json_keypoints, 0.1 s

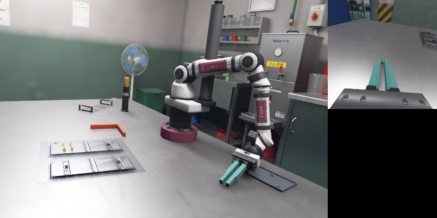R 136 415 14, 91 18 -37, 19 -98 0, 10. Camera 711 862 376, -57 -79 -22, -82 56 10
{"arm": {"points": [26.6, 393.6, 59.1, 133.1, 429.5, 14.3, 138.8, 400.0, 14.4]}}

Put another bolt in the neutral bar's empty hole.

{"arm": {"points": [26.6, 393.6, 59.1, 134.0, 424.6, 14.3, 137.9, 404.9, 14.4]}}
